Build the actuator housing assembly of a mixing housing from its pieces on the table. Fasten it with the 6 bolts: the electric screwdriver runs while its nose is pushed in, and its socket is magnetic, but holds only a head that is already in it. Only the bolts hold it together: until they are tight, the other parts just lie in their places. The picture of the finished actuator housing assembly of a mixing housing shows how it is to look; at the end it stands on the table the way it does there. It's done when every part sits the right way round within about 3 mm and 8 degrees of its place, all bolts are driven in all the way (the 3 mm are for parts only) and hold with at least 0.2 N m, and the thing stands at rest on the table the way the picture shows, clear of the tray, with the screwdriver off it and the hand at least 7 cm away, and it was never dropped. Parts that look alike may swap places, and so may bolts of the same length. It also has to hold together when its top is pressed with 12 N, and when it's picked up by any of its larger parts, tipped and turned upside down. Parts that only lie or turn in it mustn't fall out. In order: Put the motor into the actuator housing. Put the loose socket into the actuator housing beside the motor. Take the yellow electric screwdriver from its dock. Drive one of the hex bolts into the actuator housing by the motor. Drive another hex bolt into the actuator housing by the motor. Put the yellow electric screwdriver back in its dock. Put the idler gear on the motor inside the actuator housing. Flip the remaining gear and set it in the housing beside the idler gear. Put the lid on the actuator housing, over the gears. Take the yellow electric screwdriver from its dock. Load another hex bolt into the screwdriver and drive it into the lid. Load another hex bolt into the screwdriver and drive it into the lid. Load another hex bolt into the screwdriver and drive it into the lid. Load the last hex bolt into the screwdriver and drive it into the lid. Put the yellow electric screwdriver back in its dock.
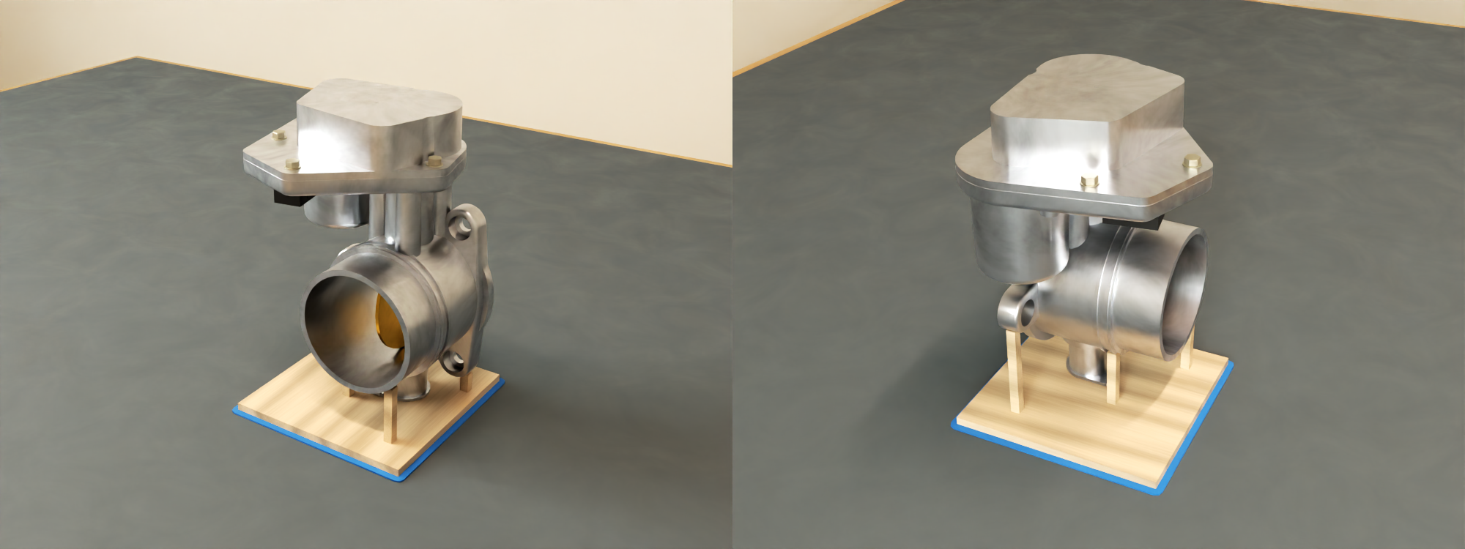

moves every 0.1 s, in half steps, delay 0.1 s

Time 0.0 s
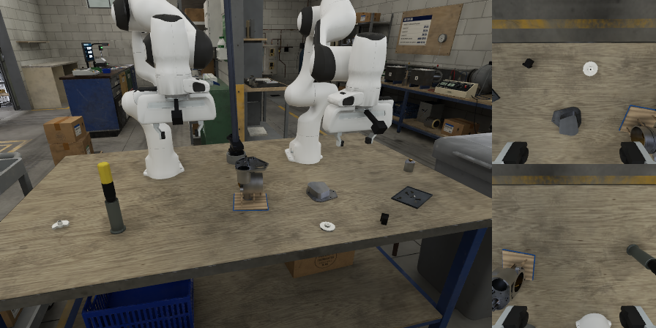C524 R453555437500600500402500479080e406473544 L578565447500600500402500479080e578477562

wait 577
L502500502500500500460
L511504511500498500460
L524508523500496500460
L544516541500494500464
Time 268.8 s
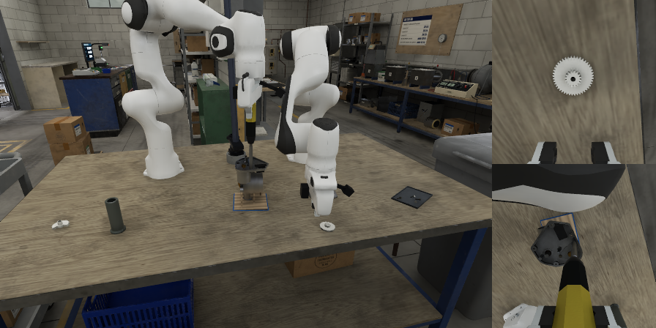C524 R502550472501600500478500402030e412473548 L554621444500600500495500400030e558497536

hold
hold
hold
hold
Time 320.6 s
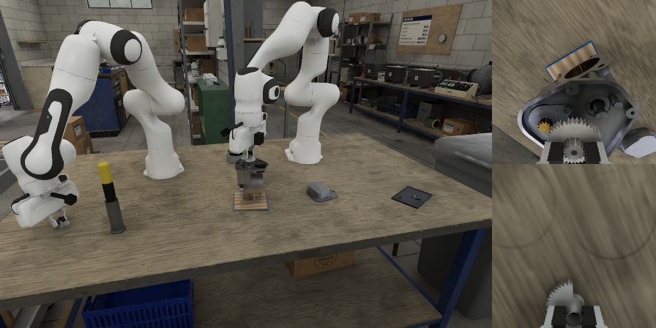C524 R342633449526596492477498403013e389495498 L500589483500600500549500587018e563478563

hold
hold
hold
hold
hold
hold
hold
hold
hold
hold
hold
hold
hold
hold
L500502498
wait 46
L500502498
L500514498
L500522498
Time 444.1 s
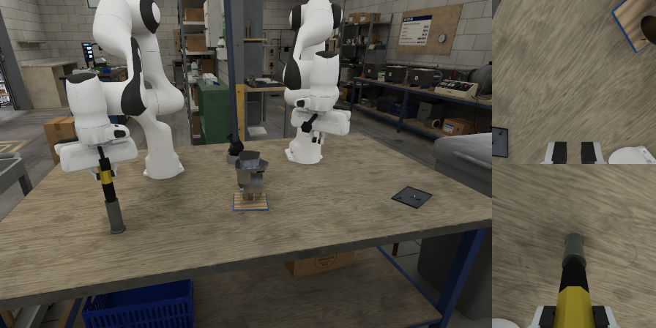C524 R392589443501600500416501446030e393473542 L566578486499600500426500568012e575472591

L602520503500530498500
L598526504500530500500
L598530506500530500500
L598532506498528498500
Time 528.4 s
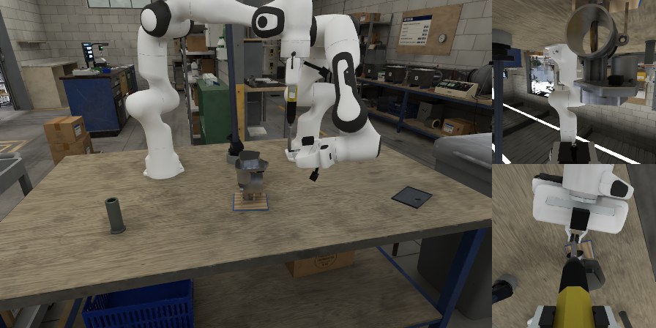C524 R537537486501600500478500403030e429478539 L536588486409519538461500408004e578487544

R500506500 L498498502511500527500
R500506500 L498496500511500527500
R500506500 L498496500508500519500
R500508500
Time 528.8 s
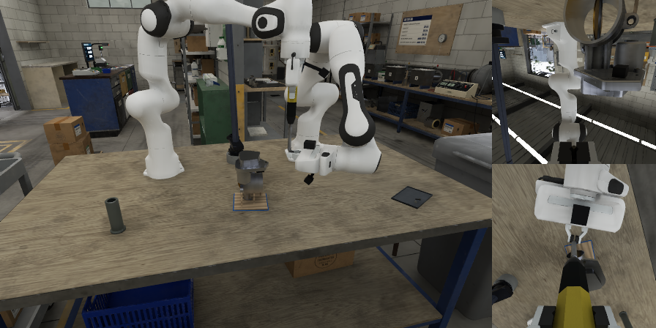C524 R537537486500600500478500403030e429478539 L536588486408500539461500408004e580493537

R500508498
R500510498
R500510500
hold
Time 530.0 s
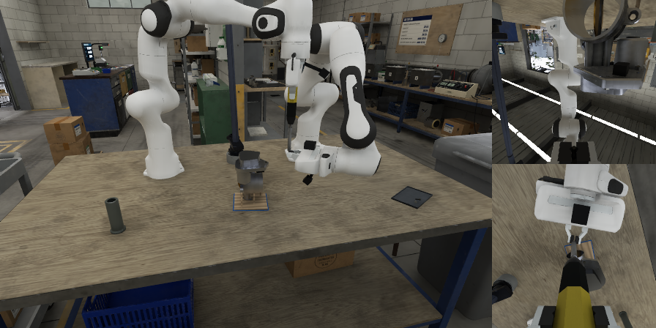C524 R537538486500600500478500403030e429478539 L536587486408500539461500408004e580493537

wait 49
L500500500500500500514
L500500500500500500507
hold
hold
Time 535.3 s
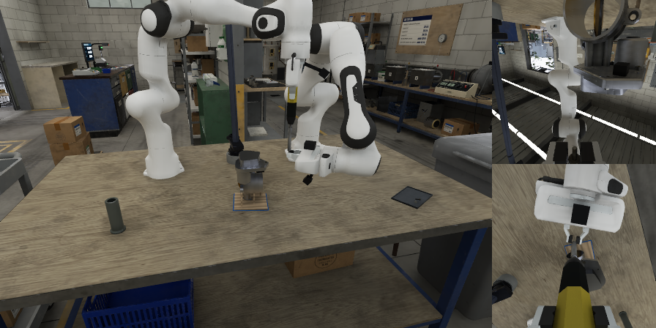C524 R537538486500600500477500403030e429478539 L536587486408500539461500408018e580493537

hold
R498498500
hold
R500498500
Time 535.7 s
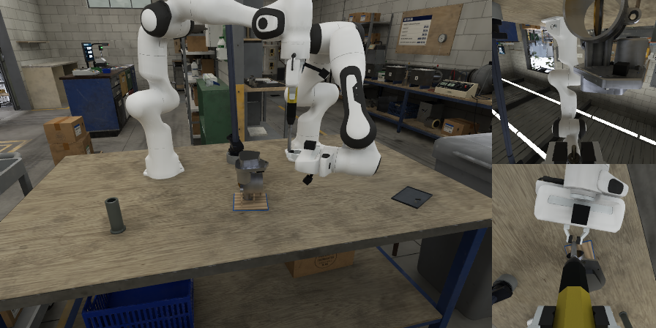C524 R537538486501600500478500403030e429478539 L536587486408500539461500408011e580493537

hold
hold
R500496500 L502502500
R500490500 L506504499
R494482499 L513508495
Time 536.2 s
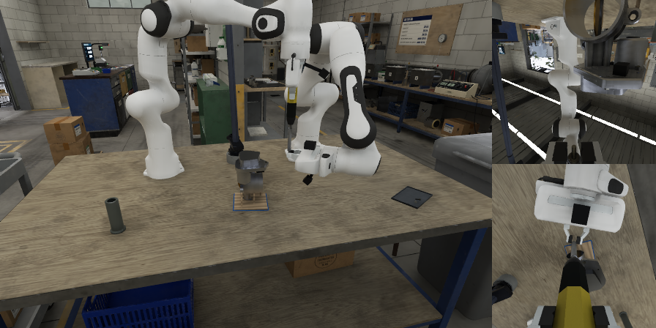C524 R537538486500600500478500403030e429478539 L536588486408500539461500408011e580493537

R480470500 L525512493498500498500
R460466500 L537518494494500495504
R432466499 L555520494489500491500
R409476501 L571524497484502484500
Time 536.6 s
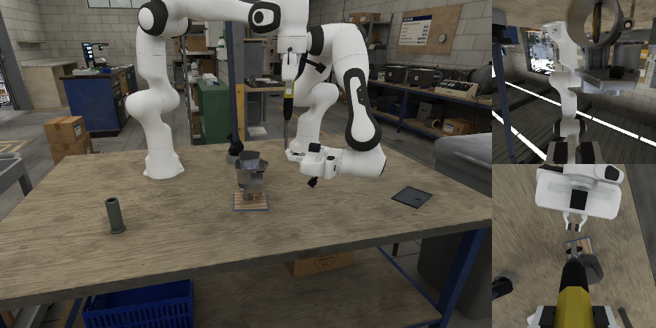C524 R531532486501600500478500403030e422475542 L542591485408503539461499408011e582495535

R397486501 L587526499476502477500
R393498501e414486535 L596530504471502473500
R393508501 L600530504469504469500
R397516503 L602532505471506469500
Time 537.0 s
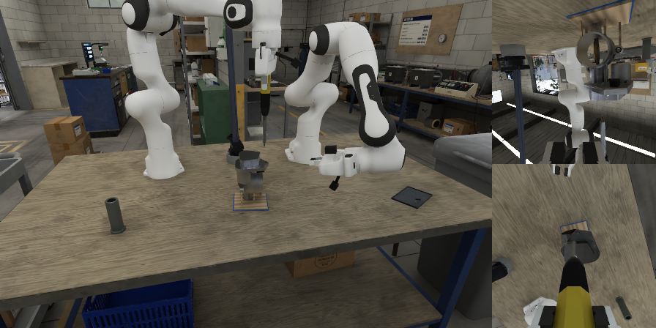C524 R512530486501600500478500403030e409472548 L559596485410522538460490409015e585493538

R409524505 L600530500471508469500
R427532503 L602530501471508469500
R456538501 L600526500471508469500
R480538500 L600526502471510467500
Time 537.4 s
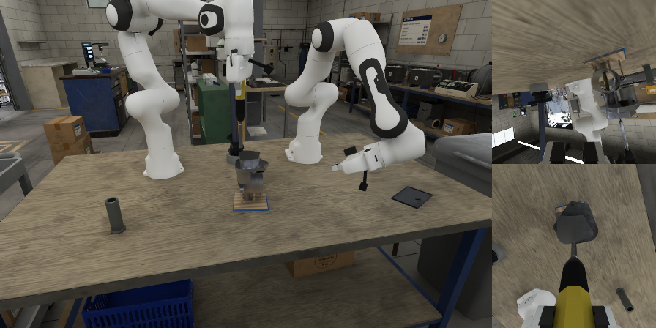C524 R491537487501600500478500403030e393472556 L583603485421551533451479416015e588489542

R494528499 L598528504473510467500
R500516500 L598528504473512467500
L602530507475512467500
R502500500 L602528505475514465500e499494506
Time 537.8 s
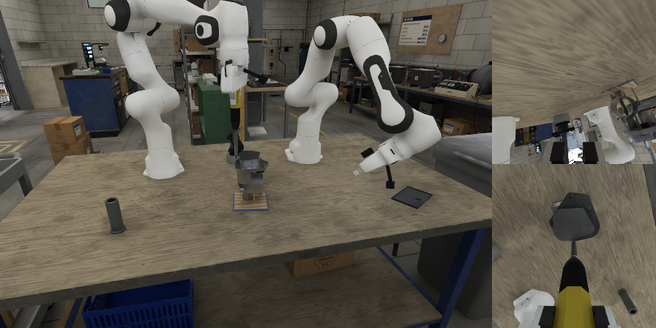C524 R490542487500600500477500403030e393472556 L605609486437573526439475425015e590488545

L602528505475514465500
L598528502475514465500
L602528503477514465500
L602526503479516466500
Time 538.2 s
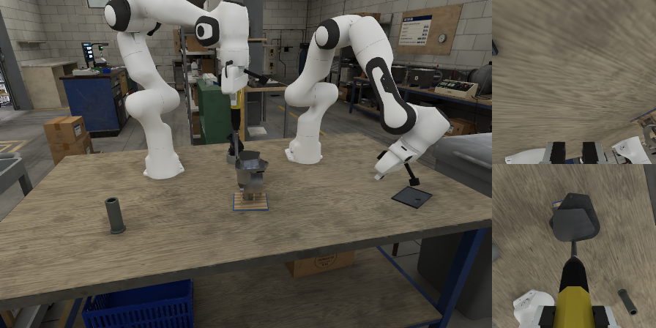C524 R490543487500600500478500403030e393472556 L624614486456588518428478435015e590487546

L602526505480516464500
L600528504482516464500
L596530504482516464500
L588532503485514468500
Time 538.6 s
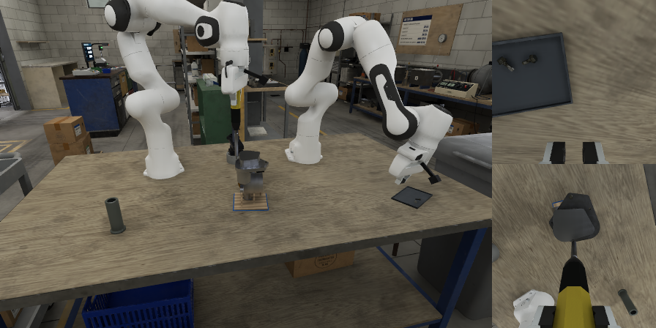C524 R490542487500600500477500403030e393472556 L646619487481598509416488447015e593489544

L566534503489510475500
L544536501492506483500
L522530500
L506522499498500496500
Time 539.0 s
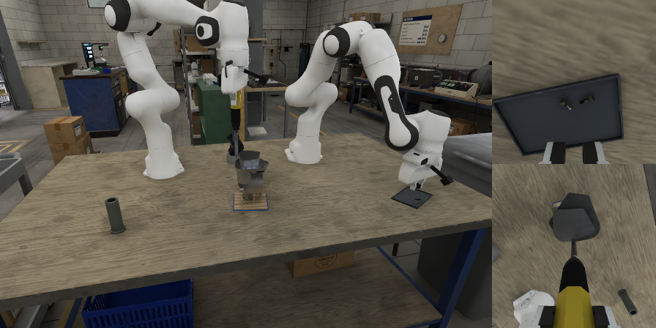C524 R490543487500600500477500403030e393472556 L661627487499600500411499455015e598495538

L500510498
L498504500
hold
hold
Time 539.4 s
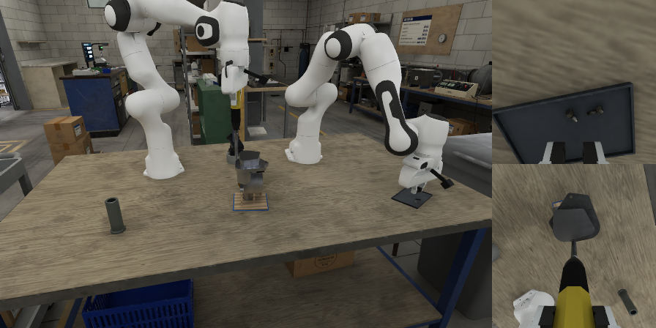C524 R490543487500600500478500403030e393472556 L661629487500600500411500455015e598496538

hold
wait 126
R502500500 L500504500
R506502501 L500510500
R506502503 L500518502
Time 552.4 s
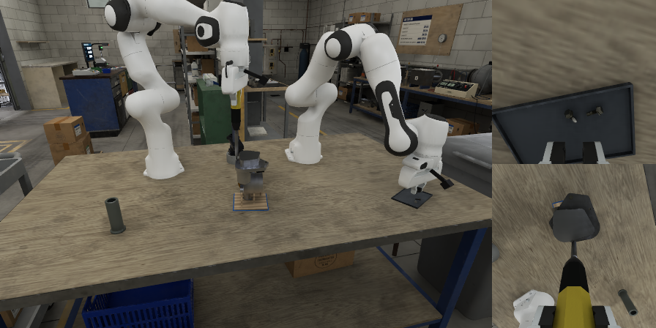C524 R491543487500600500477500403030e393472555 L661630487500600500411500455015e598496537

R504502502 L502524502
R500506500 L502524502
R500514500 L502520500e501514486
R500514500 L500514500
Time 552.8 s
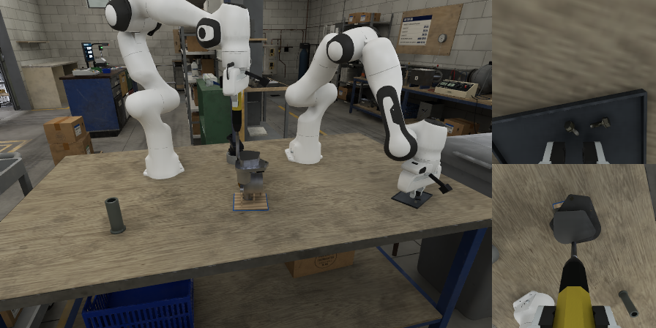C524 R491544487500600500478500403030e394472555 L662634487500600500411500455015e599499535

R500508500 L498508500
L502504502
hold
hold
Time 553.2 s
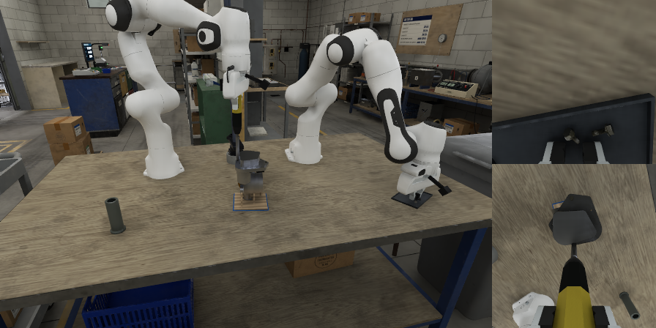C524 R491546487500600500477500403030e394472555 L662636488500600500411500455015e599500534

L500500498
L500500498500500500494
hold
hold
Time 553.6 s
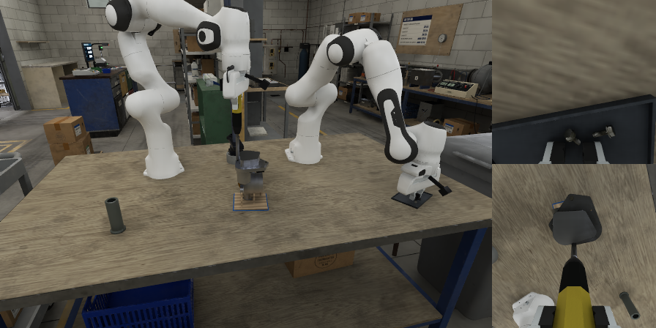C524 R491546487500600500477500403030e394472555 L662636487500600500411500455007e599500534

L500500500500500500497
hold
L500500500500500500497
hold
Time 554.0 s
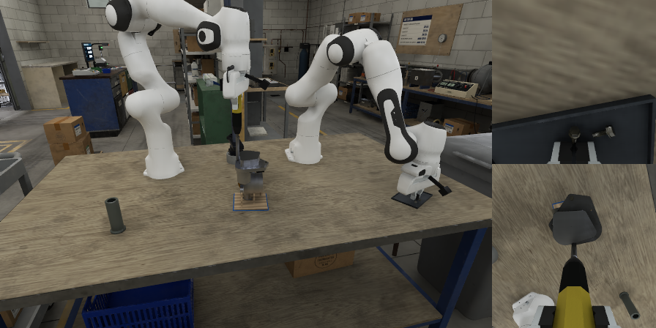C524 R491546487500600500477500403030e394472555 L662636487500600500411500455003e599500534

hold
hold
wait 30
R500500500 L500498500
R500502500 L500492500
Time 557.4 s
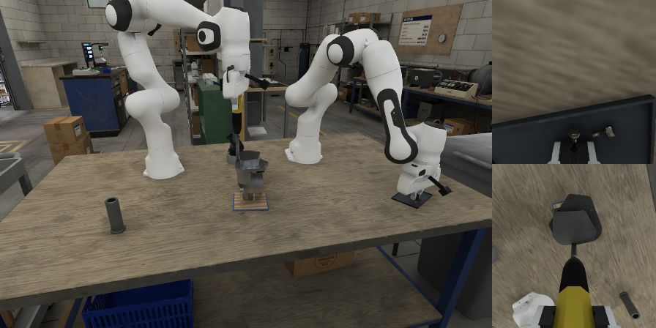C524 R491546487500600500477500403030e394472555 L662636487500600500411500455003e599500534

R500506500 L496484500
R500508500 L488470501500506504500
R500512500 L472456501499514510500
L450444499498524516500
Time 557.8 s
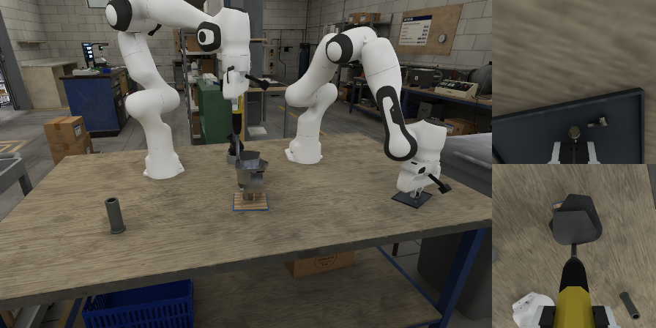C524 R491547487500600500478500403030e394472555 L660631488498600500409498458003e598496538

R500510498 L426442494500534522500
L414442495497540526500
R498510500 L410442499495542530500
L407442500491544531500
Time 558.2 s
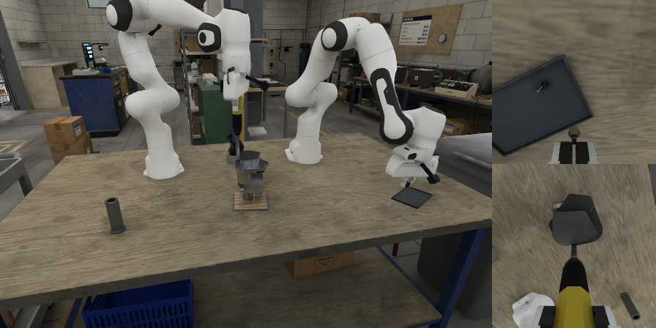C524 R491547487500600501478501403030e395472555 L644619487483599500403483483003e595486549

L405442500489546531500
L403446500487544533500
R500510500 L401448500485544533500
L400452500480544534500
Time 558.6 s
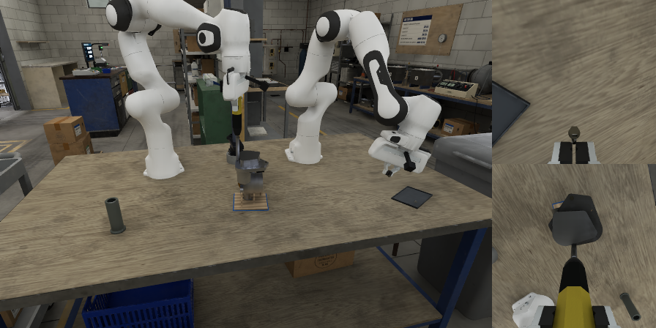C524 R491547487500600500478501403030e395472555 L624607487462592501409462517003e591480560

L398456495478544534500
R498510500 L398462495476542536500
L396464495472542535500
L396468495468540535500
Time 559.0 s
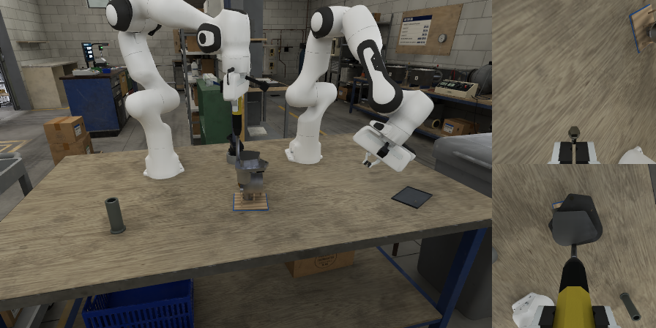C524 R491548487500600500478500403030e395472555 L602598487441581503431448551003e588477565

L394472495466538537500
R500510500 L394476497464536536500
L392478497462534536500
R500510500 L392482499458530538500
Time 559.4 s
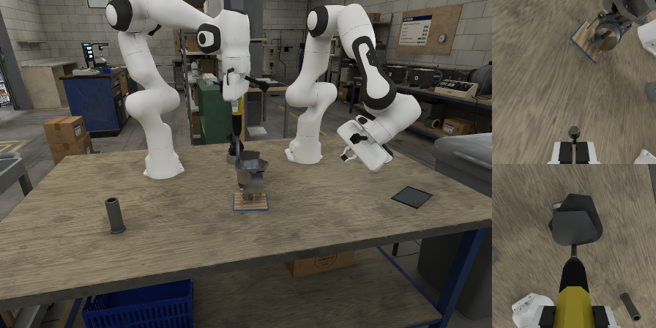C524 R491548487500600500478501403030e395472555 L583593487425567503459450577003e586477565

L394488499456528538500
L396492499456526538500
L396496497456522538500
L400500498456518536500
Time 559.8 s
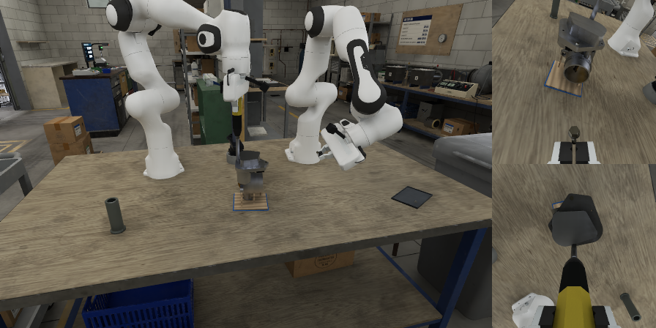C524 R491548487500600500478500403030e395472555 L558590487410543504493475597003e584478560

L408500498463514530500
L428496501474508521500
L447492503485504512500
L468492501
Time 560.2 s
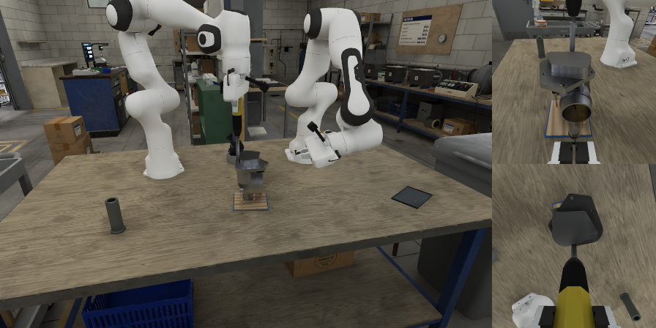C524 R491548487500600500478500403030e395472555 L540589487404526505505499600003e582480556

L484492500
L494496499
hold
hold
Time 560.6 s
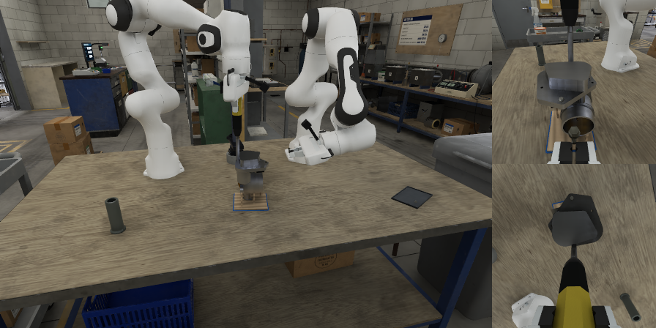C524 R491548487500600500478500403031e395472555 L537588487403525505505500600003e582480557

hold
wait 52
R500504500
R500500500
R498492500
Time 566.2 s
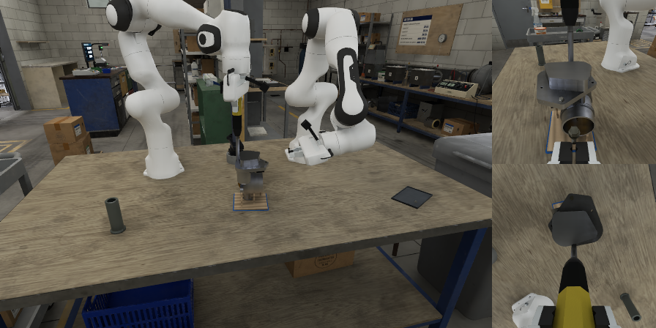C524 R491548487500600500478500403031e395472555 L537588487403525505505500600003e582480557

R498482500
R502462498
R510448499
R532450499
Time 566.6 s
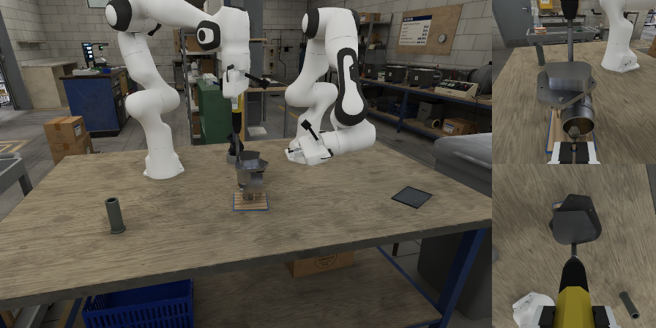C524 R492543487500600500477500403030e394472555 L537588487403525505505500600003e582480557

R556460500
R580470500
R597474500
R605478499
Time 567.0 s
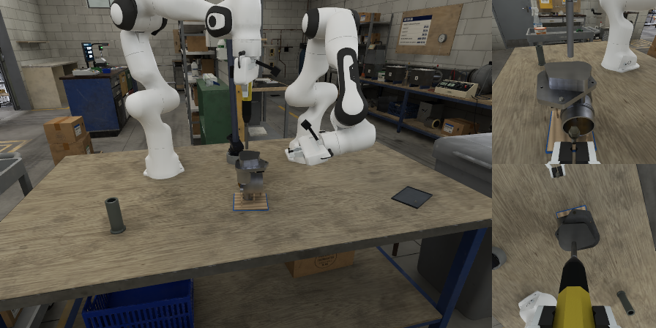C524 R502535487500600500477500403030e401472552 L537588487403525505505500600003e582480557

R605480499
R603484497
R597488498
R579498498
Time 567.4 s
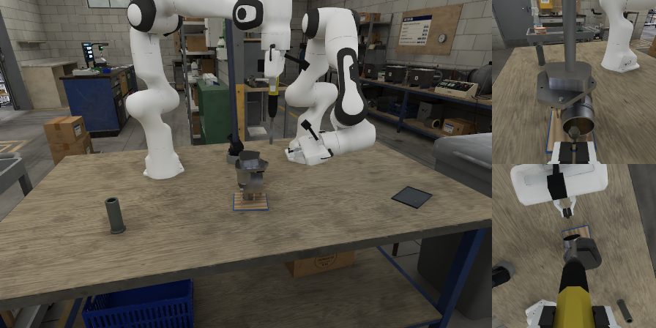C524 R527531486500600500477500403030e423476542 L537588487403525505505500600003e582480557

R555508498
R528512499
R510510501
R502504500
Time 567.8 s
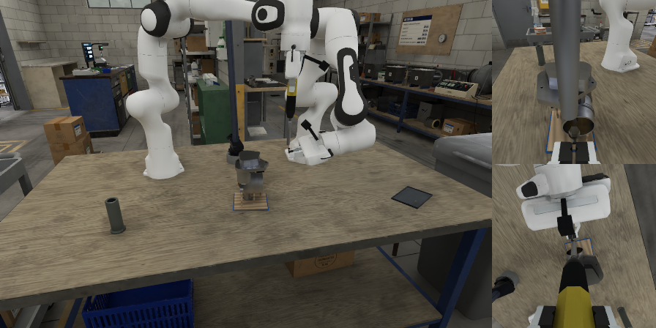C524 R537533486500600500478500403030e429478539 L537588487403525505505500600003e582480557

R500502500
L500498500
hold
hold
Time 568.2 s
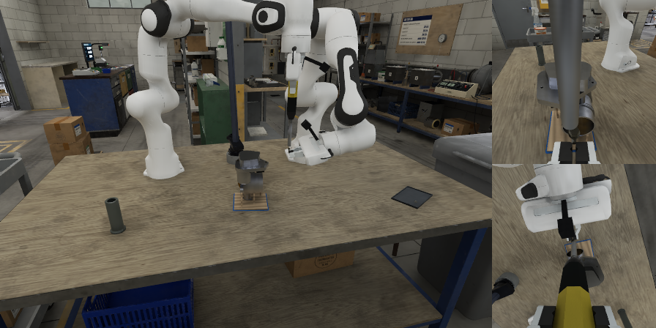C524 R537533486500600500478500403030e429478539 L537588487403525505505500600003e582480557

hold
hold
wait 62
L500500500500500500509
hold
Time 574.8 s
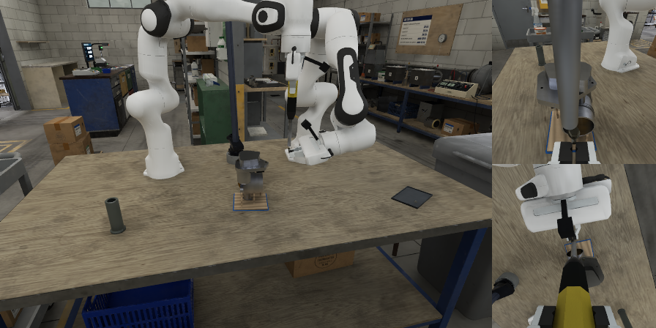C524 R537533486500600500478500403030e429478539 L537588487403525505505500600003e582480557

hold
L500500500500500500509
hold
L500500500500500500509
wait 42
R500502502
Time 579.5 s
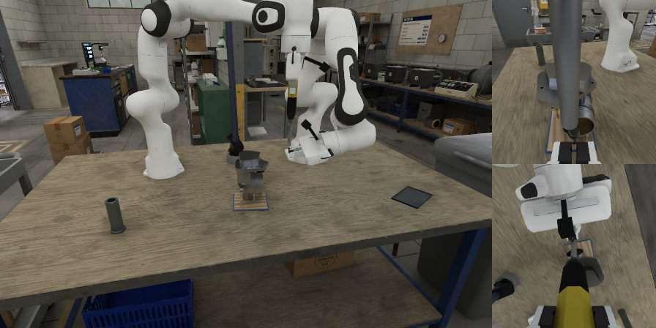C524 R537533486500600500478500403030e429478539 L537588487403525505505500600004e582480557

R502508504
R502510504
R502508502
R500508500
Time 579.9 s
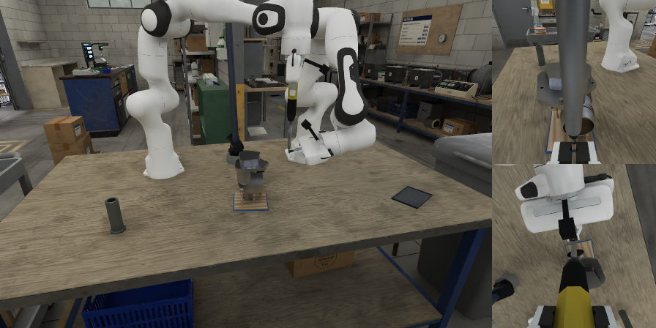C524 R537535486500600500478500403030e429478539 L537588487403525505505500600004e582480557

R500510500
R498510500 L498500500499500510509
R500510500 L496498500500500524500
R500508502 L498500500502500534500
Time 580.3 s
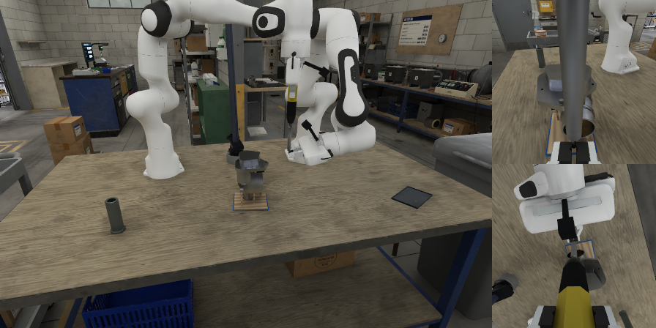C524 R537537486500600500477500403030e429478539 L536588487402518505505501600004e583481554

L498498498502500536500
R500504502 L498498498501500526500
hold
R500506500
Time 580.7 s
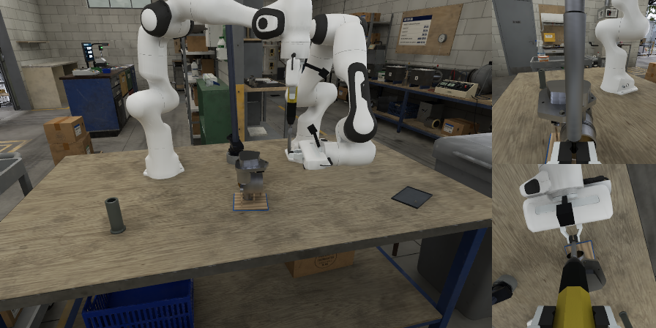C524 R537538487500600499477499403030e429478540 L536588487400500505505500600004e586486546

R498508500
hold
R500508500
hold
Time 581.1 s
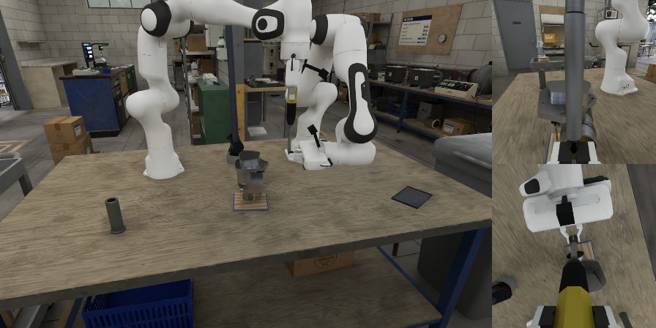C524 R537538487500600499478499403030e429478540 L536588487400500505505500600004e586486546

hold
hold
hold
R500500500
